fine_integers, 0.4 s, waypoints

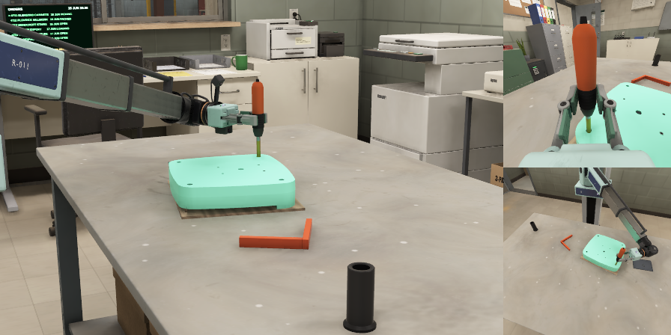R 815 403 161, 48 -88 1, -88 -48 -1, 30. Base. Camera 43 -1250 473, 40 88 -23, 91 -42 -1
81504,40337,16141,15555,-9397,15757,2950,0,0,0

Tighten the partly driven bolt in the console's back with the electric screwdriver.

81505,40336,16250,15732,-9445,15614,1978,-1,-13,-1
